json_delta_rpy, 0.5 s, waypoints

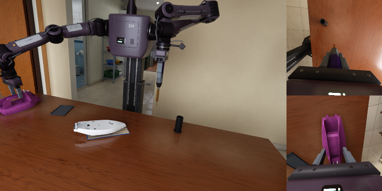R 463 -594 102, -19 -6 -98, -13 -99 9, 56. L 409 291 339, 0 0 -100, 100 -1 0, 29. Base. Camera 1190 405 493, -92 -22 -32, -26 96 8

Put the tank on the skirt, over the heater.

{"right": {"position": {"x": -2.8, "y": -0.5, "z": -13.9}, "rotation": {"roll": -0.1, "pitch": -0.1, "yaw": 0.0}}, "left": {"position": {"x": -0.1, "y": -0.2, "z": 1.0}, "grip": 0.00}, "base": {"forward": 0.0, "left": 0.1, "turn_left": 0.0}}
